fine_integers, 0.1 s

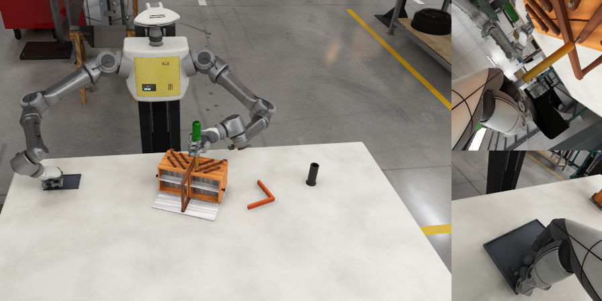R 542 -484 9, -15 -16 -98, -44 89 -8, 0, tips 18 40 122, 19 62 124, 7 46 80, -11 43 71. L 738 114 284, 89 -44 -9, 45 89 10, 0, tips 23 -65 115, 22 -42 71, 6 -40 72, -10 -39 64. Base. Camera 2077 -5 1333, -78 15 -60, 15 99 5
54207,-48411,862,6552,-28797,1881,0,1796,4023,12224,1913,6183,12406,717,4646,7995,-1054,4325,7085,73782,11387,28397,4644,16064,-2697,0,2270,-6506,11477,2190,-4216,7094,597,-4020,7188,-1042,-3905,6408,0,0,0

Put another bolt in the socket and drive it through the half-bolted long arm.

54206,-48421,854,6555,-28802,1876,23,1816,3994,12237,1908,6172,12406,711,4664,7990,-1057,4325,7095,73657,11577,28301,4638,16119,-2702,0,2454,-7116,10965,2238,-4966,6104,567,-5026,6297,-1104,-4695,5798,-4,-8,-1
